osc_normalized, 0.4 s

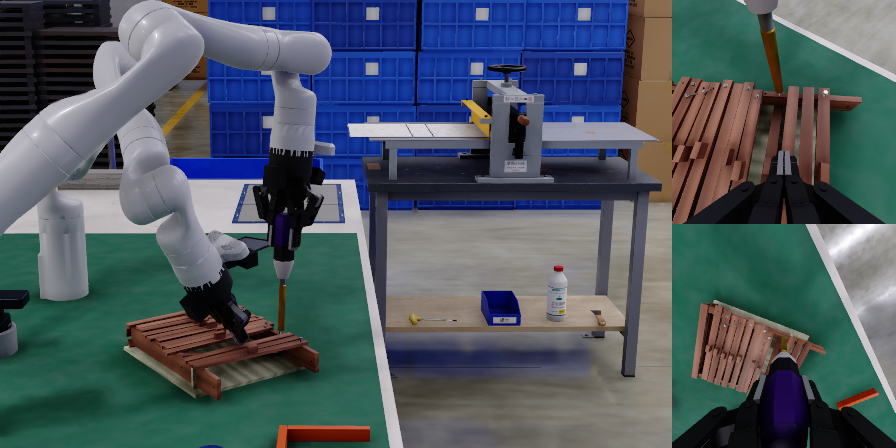R 530 -29 224, -9 -10 -99, 83 -55 -2, 34. L 453 -107 76, 35 40 -85, 67 -74 -8, 0. Camera 585 -1731 669, 2 97 -24, 100 -2 0

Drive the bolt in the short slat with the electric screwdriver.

[0.000, 0.000, 0.000, 0.000, 0.000, 0.000, 1.00, 0.000, 0.000, 0.000, 0.000, 0.000, 0.000, 1.00]
